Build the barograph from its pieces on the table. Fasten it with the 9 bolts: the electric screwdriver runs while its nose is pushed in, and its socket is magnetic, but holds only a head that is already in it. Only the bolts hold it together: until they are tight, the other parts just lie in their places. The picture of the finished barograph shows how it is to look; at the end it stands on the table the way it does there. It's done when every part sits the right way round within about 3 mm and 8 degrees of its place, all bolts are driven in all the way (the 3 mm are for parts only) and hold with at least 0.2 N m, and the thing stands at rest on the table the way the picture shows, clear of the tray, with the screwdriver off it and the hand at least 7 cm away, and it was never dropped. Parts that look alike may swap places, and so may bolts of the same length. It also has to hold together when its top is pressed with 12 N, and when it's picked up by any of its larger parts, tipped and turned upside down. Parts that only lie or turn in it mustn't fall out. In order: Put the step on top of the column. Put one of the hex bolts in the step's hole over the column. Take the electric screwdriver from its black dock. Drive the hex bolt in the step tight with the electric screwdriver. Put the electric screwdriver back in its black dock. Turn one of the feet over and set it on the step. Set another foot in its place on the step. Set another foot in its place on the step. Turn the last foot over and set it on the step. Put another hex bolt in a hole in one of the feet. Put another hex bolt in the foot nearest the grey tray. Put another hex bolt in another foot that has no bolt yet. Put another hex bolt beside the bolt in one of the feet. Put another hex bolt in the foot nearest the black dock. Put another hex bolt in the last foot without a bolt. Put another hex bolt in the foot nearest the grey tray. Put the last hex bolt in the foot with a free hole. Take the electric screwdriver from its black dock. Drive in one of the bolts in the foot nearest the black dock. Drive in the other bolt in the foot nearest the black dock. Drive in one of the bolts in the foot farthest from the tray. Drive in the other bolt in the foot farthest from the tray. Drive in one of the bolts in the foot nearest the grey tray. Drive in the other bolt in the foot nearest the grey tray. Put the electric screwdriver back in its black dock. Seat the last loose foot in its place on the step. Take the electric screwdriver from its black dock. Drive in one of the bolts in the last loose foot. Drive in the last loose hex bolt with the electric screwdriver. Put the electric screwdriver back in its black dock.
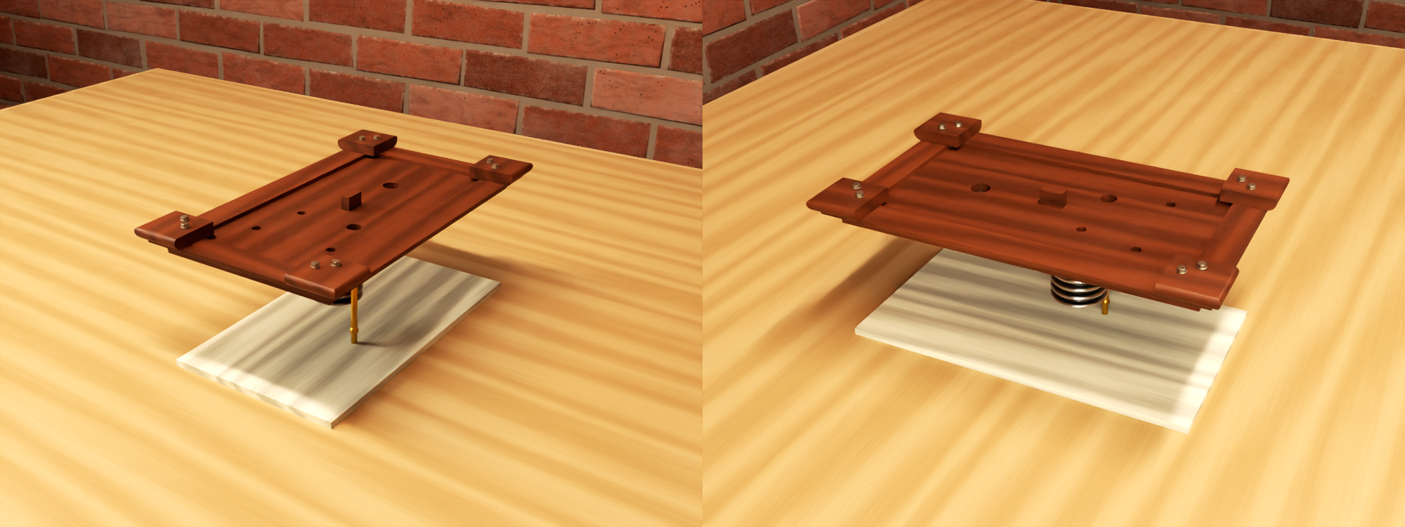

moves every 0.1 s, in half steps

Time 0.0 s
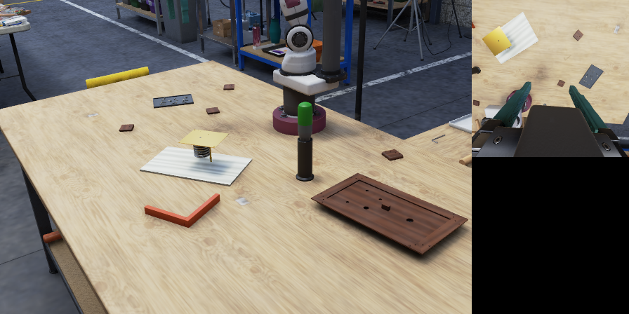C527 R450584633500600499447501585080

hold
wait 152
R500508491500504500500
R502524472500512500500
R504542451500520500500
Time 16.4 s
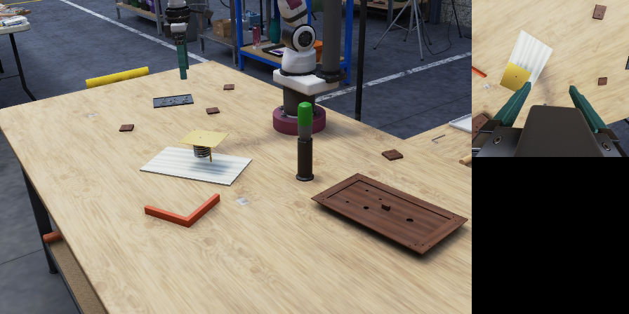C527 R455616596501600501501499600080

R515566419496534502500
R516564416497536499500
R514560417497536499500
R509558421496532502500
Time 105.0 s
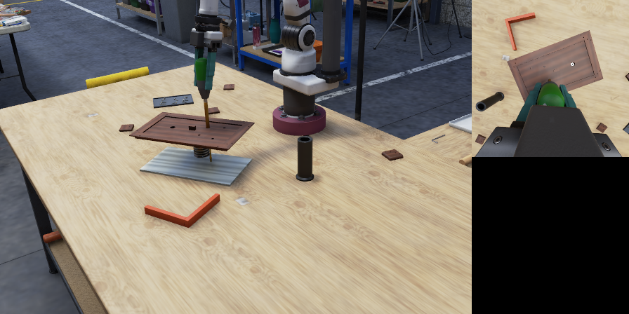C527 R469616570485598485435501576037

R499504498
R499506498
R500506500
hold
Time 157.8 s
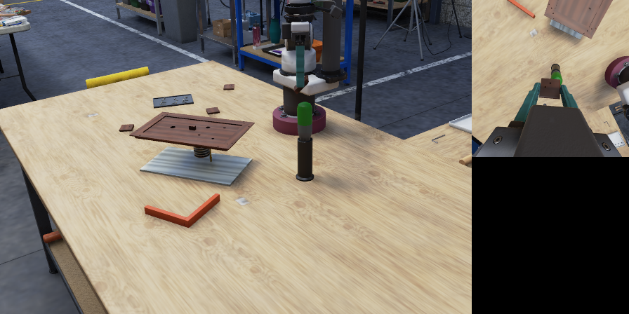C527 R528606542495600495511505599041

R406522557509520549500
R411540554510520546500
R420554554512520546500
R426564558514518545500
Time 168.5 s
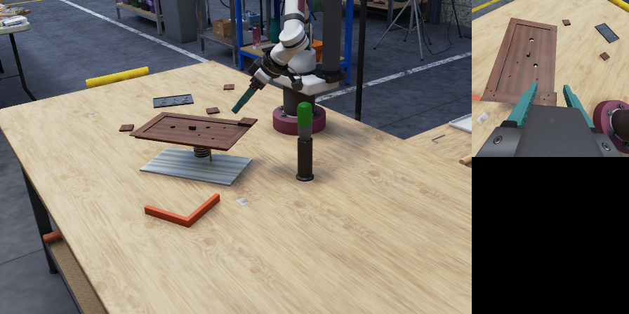C527 R490630573446578533540490591054

R424462545508498471504
R429472559507498474500
R435484571506498477500
R442494581503496479500
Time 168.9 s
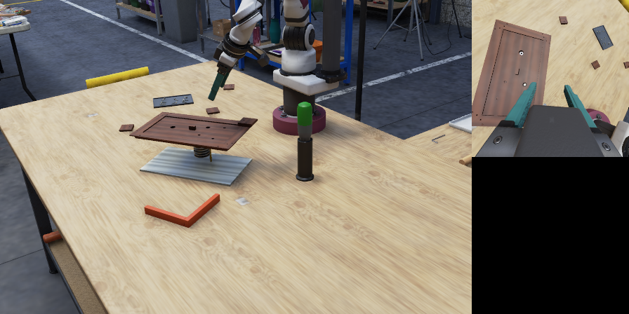C527 R475624586464586535535478591058

R447500585500496482503
R448504583500496482500
R448510578500496482500
R441516575496496484500
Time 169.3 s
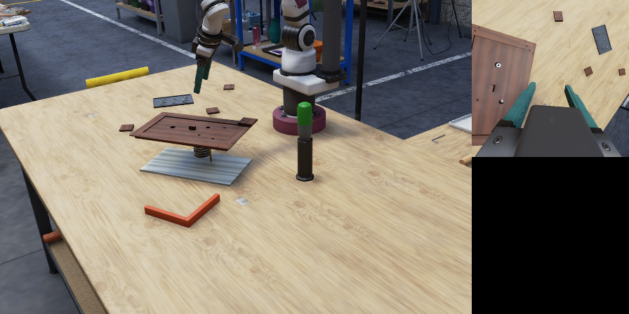C527 R465624601475591532530475592061

R433518572494496483500
R427524564494494483500
R423530557493494486504
R421536551492494488500
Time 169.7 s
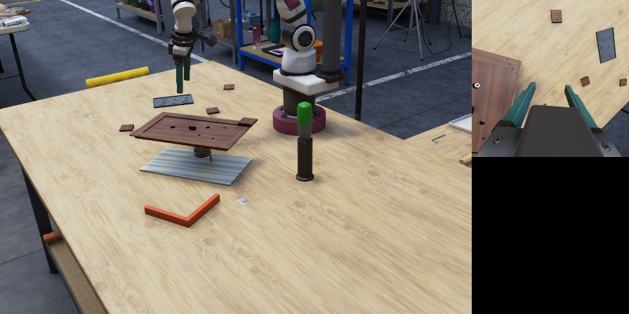C527 R451629616488596526523478595061

R417540549490494489500
R417544544491494491497
R418548542489494492500
R418546537488494495500
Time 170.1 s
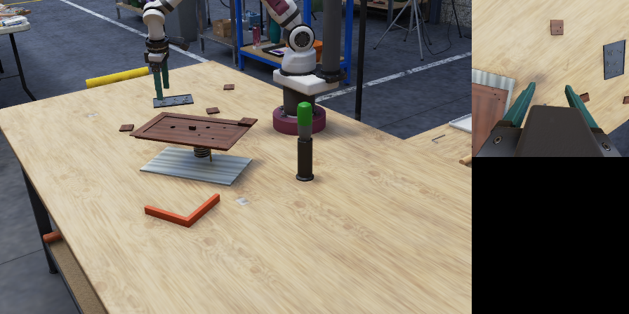C527 R431639627497599516516485598062

R415542536489494496500
R414542534487494497500
R415546532488494499500
R419546530489494501500
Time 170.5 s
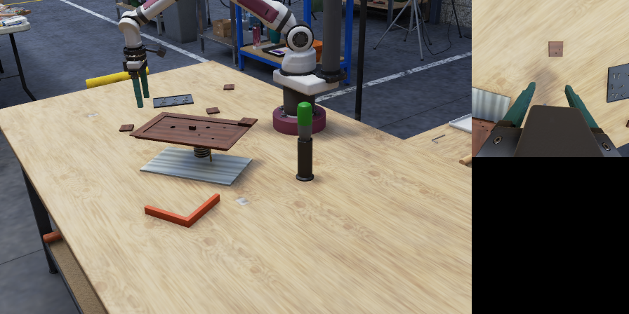C527 R413648634501600506512494599062

R421540531489496501500
R437532525492496502500
R456526520495498503500
R475516513
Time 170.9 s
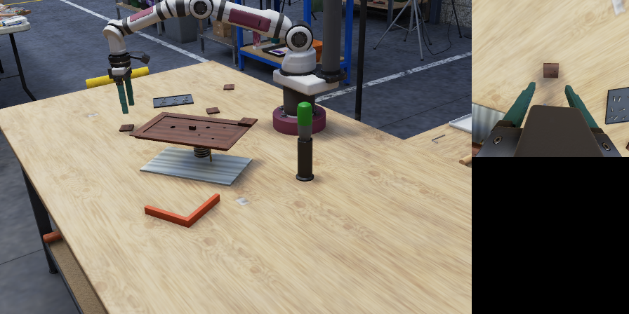C527 R400655640501600500509500600062

R489506505499500503500
hold
hold
hold
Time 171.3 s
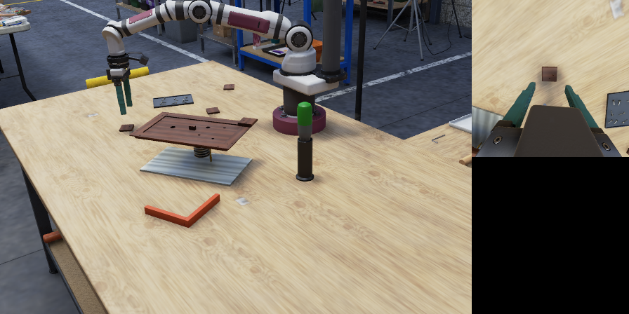C527 R399655641500600499509501600062

hold
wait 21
R500502500500498500495
R496522497500496500500
R491544496500492500492
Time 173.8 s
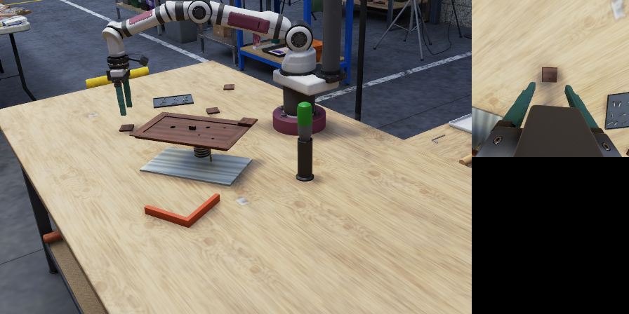C527 R398657641500600499507501600059

R489554496500490500500
R490554498500492500500
R493544499
R498528501
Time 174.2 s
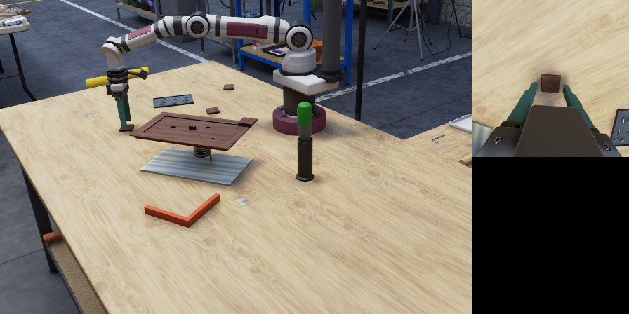C527 R397668640501600499502501600054

R499520503
R501518502
R500512500
hold
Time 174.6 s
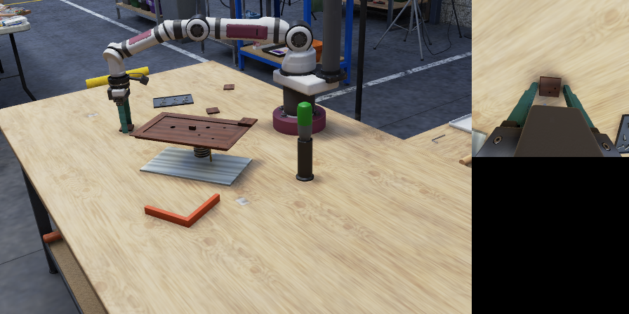C527 R397672640501600499502501600054

hold
R500498500500500500460
R500500500500500500460
R500500500500500500460
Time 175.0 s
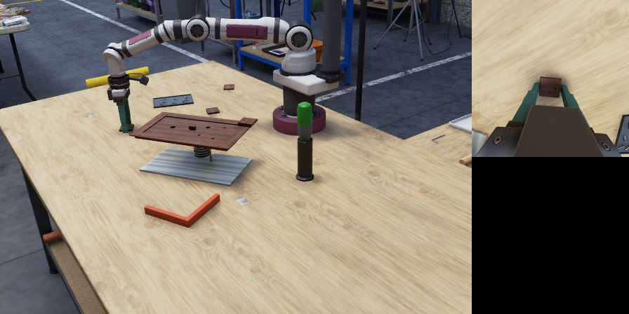C527 R397672640501600499502501600042

R500500500500500500460
R500500500500500500490
R500500500500500500490
R500500500500500500490
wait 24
R500496500
R499484498
R500472496
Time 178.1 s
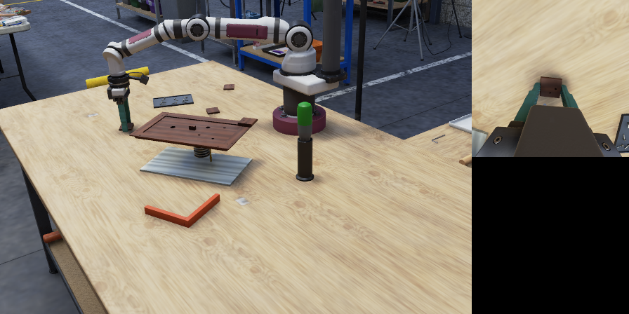C527 R397671640500600499502501600041

R503462487500502500500
R508454476500504500500
R516446456500506500500
R522438442499510498500
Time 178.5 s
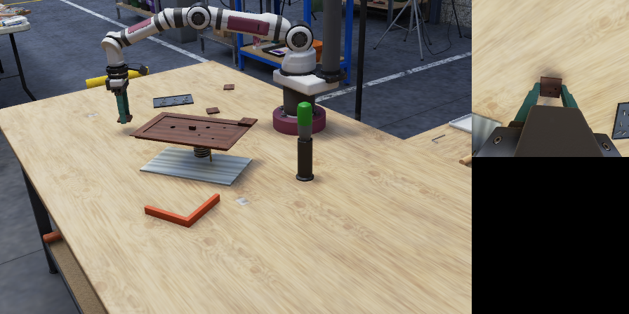C527 R398661635500600500505500600041

R526436431499512498500
R527436426499512498500
R531440424499512498500
R534448425499514498500
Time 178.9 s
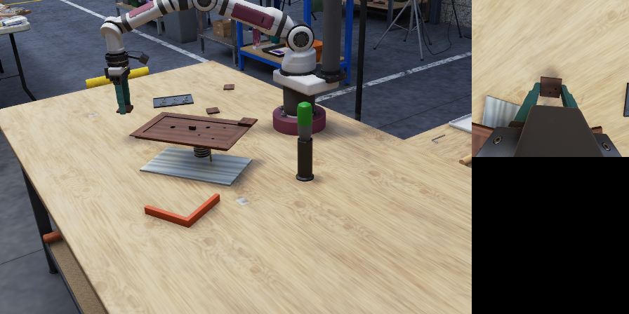C527 R403648621500600500513500599041

R534452420499514498500
R532458417496514497500
R532468412496514497500
R531478410499514498500
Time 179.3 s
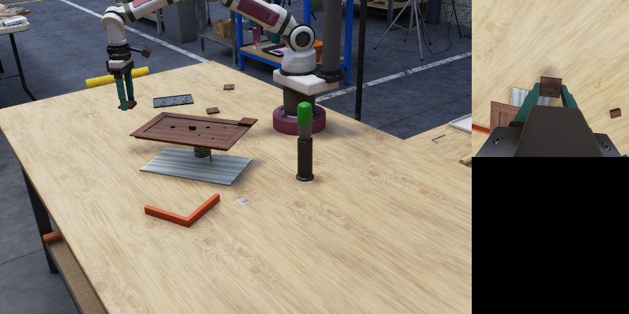C527 R411638601500600499524501597041

R532494408499516498500
R532502403497516499500
R532504403497514499500
R531502406499514498500
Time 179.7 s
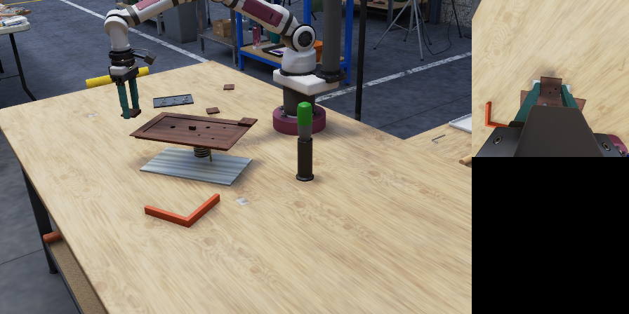C527 R417637583500600499534501594041

R527504412499514498500
R524508427498512501500
R515518454498508501500
R507524478
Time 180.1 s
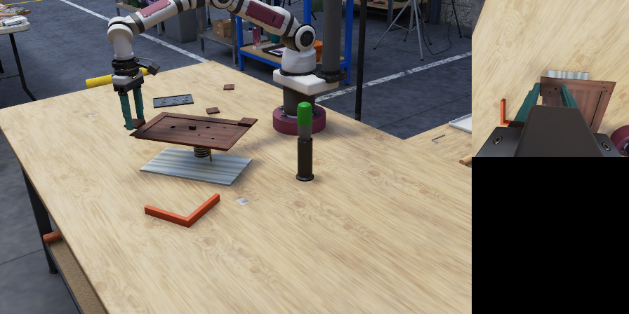C527 R422639565501600500543500590041

R503516492
hold
hold
hold
R500500500
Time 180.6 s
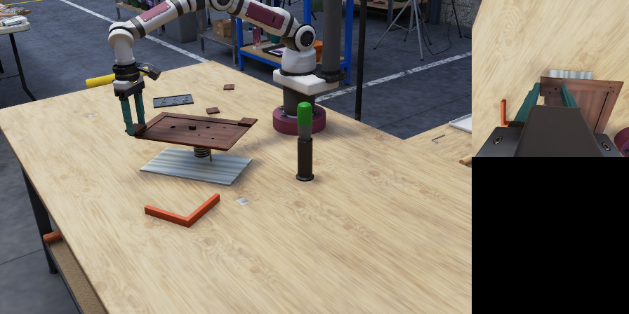C527 R423641564501600499543501590041

hold
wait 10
R501504502
R500508504
R500508504
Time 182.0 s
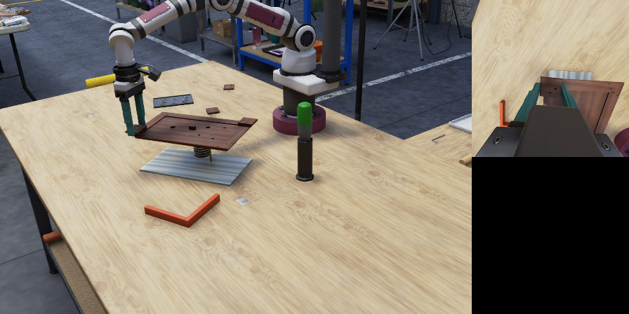C527 R423642565501600499543501590041

R501508502501500502500
R500508500
hold
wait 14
R500502500500500500514
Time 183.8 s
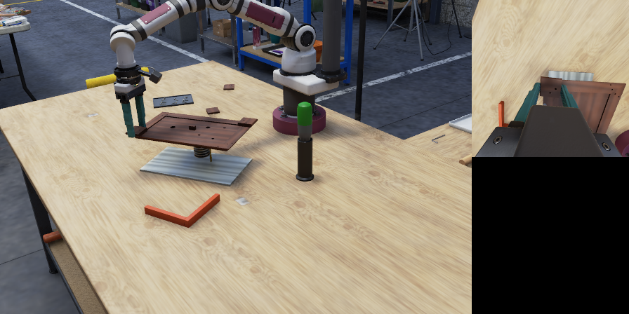C527 R423643565500600499543501590041

R500502500500500500509
hold
hold
hold
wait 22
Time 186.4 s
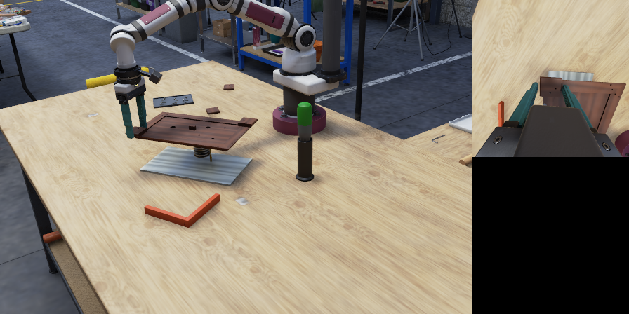C527 R423644565500600499543500590050

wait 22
R500500500
R501492502
R501484502
R500480500
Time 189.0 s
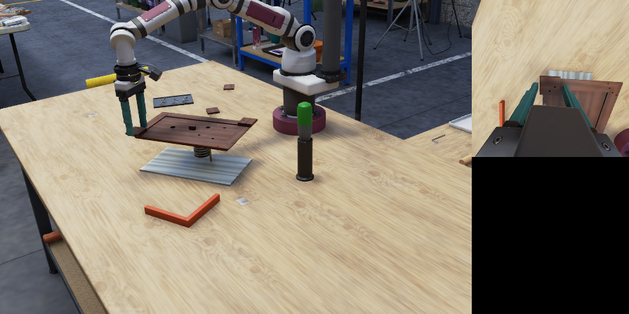C527 R423642565500600499543501590050

R501480502
R507482514
R515482530502500499503
R526488552
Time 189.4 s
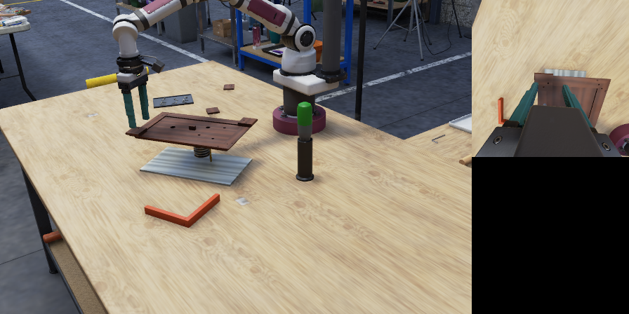C527 R425637570500600500543500590053

R537498573499502498505
R543502588
R543502595502502499503
R542500595
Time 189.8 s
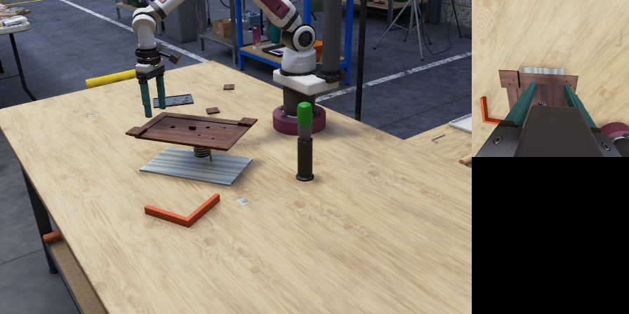C527 R434638589499600498545502589058

R541500594
R540500592
R543500593504502498503
R541504594
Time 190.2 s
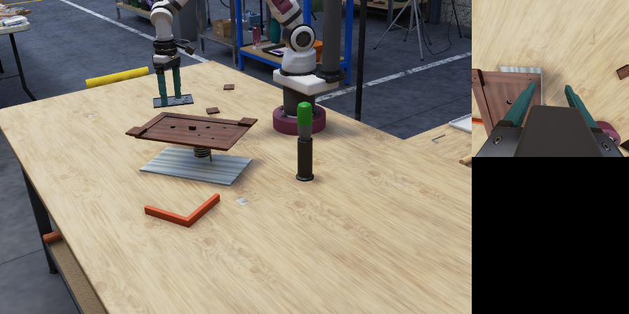C527 R443638608499600499546502589061

R537508595
R529510597501502497500
R523514598
R523520598504502498500
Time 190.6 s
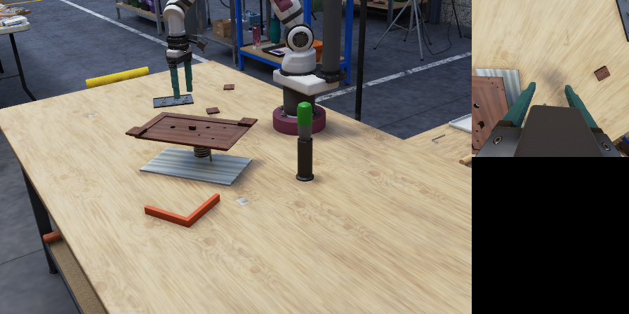C527 R449641629500600498546502589061

R526526596
R531528596
R535530596
R543532593
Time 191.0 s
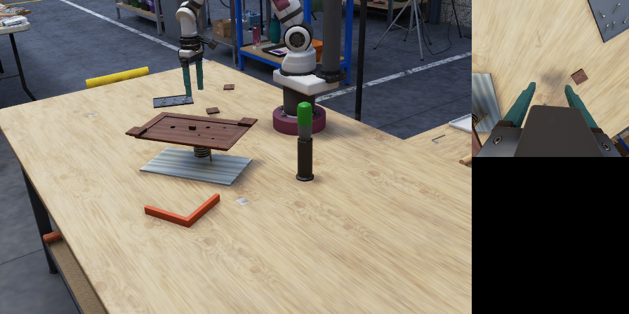C527 R457647650500600498547502588061

R549536587504502498500
R549538578
R544536565
R535526547503502501500
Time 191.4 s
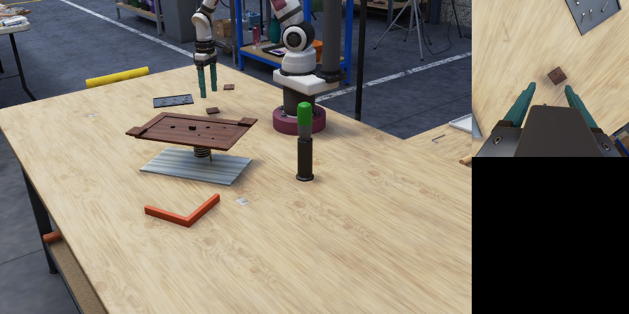C527 R467654665500600498548502588061

R525518532
R515510517
hold
hold
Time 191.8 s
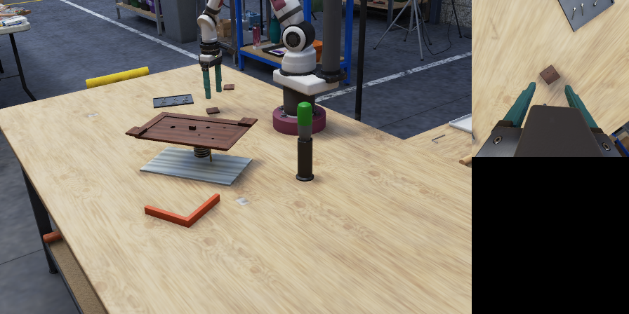C527 R469656668499600499548501588061

hold
hold
hold
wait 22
R500500500500496500500
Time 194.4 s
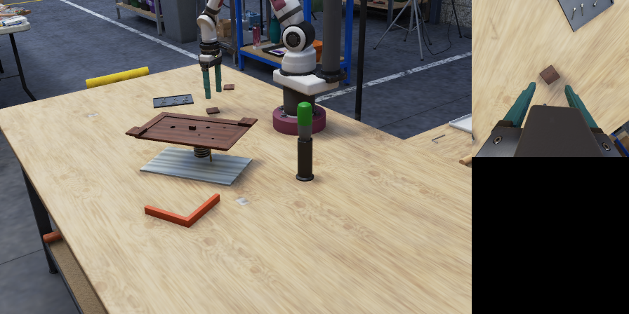C527 R469656668500600499548501588061

R498506501500482500500
R496514500500466500496
R494522501500450500500
R495526503500438500494
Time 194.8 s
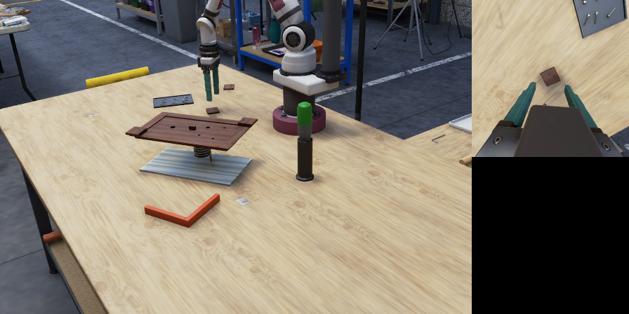C527 R469659668500600499526501597057

R495526503500434500500
R496528502500440500500
R498528501502458499500
R496528502503474501500
